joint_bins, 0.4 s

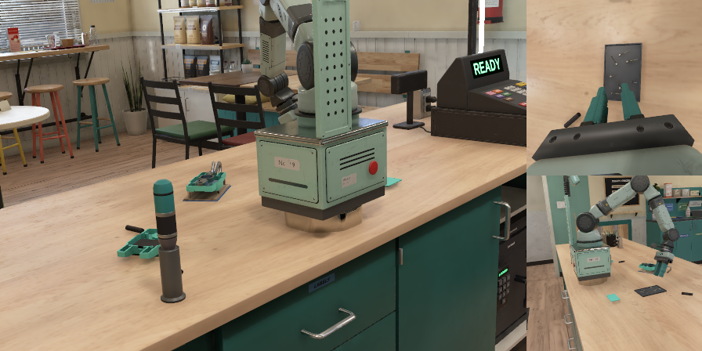R joints 26 53 -6 104 -28 44 -22, 309 -319 91, -45 -20 -87, -28 96 -8, 27. Camera -1038 1251 552, 68 -69 -26, -72 -69 -5

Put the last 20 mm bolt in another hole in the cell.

106 161 118 102 114 166 130 74
